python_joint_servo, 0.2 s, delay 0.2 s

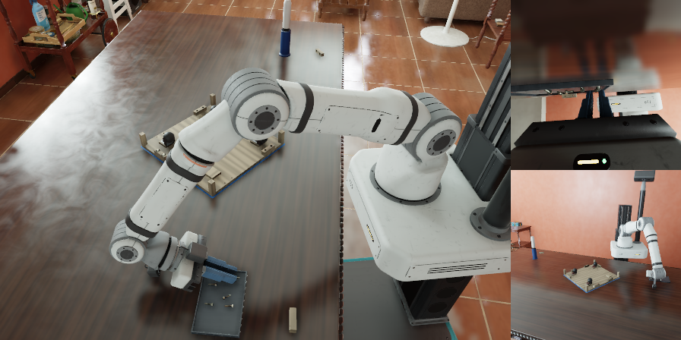R joints -13 65 77 17 96 12, 489 163 18, -86 11 -50, -12 -99 0, 10. Torso joints 455. Base. Camera 486 645 776, -7 -73 -68, -99 10 0
arm.servo_j([-0.221, 1.136, 1.342, 0.297, 1.679, 0.210])
arm.gripper.move(0.010)
torso.move(0.455)
base.move(0.000, 0.000, 0.000)

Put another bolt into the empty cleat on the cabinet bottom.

arm.servo_j([-0.220, 1.145, 1.335, 0.297, 1.679, 0.210])
